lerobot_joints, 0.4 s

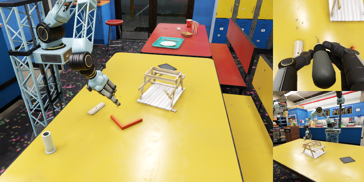R joints 20 46 -39 111 61 67 -73, 516 -350 140, 24 45 -86, 91 -42 3, 23, tips 0 -21 175, 30 19 178, 0 25 178, -30 95 176. Torso joints 509. Base. Camera 825 -1326 729, -12 86 -49, 99 14 -1
{"j1.pos": 20.4, "j2.pos": 45.5, "j3.pos": -39.1, "j4.pos": 111.3, "j5.pos": 61.2, "j6.pos": 67.2, "j7.pos": -73.3, "grip.pos": 15, "thumb_x.pos": 0.0, "thumb_y.pos": -21.4, "thumb_z.pos": 175.3, "index_x.pos": 30.3, "index_y.pos": 19.0, "index_z.pos": 177.9, "middle_x.pos": 0.0, "middle_y.pos": 25.1, "middle_z.pos": 177.9, "ring_x.pos": -30.3, "ring_y.pos": 94.6, "ring_z.pos": 176.2, "t1.pos": 508.9, "forward.pos": 0.0, "left.pos": 0.0, "turn_left.pos": 0.0}

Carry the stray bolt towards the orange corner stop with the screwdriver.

{"j1.pos": 12.9, "j2.pos": 40.7, "j3.pos": -39.3, "j4.pos": 112.7, "j5.pos": 57.0, "j6.pos": 64.7, "j7.pos": -75.9, "grip.pos": 6, "thumb_x.pos": 0.0, "thumb_y.pos": 3.3, "thumb_z.pos": 164.3, "index_x.pos": 30.3, "index_y.pos": 1.2, "index_z.pos": 171.7, "middle_x.pos": 0.0, "middle_y.pos": 4.0, "middle_z.pos": 169.9, "ring_x.pos": -30.3, "ring_y.pos": 94.6, "ring_z.pos": 176.2, "t1.pos": 509.7, "forward.pos": 0.0, "left.pos": 0.1, "turn_left.pos": 0.0}
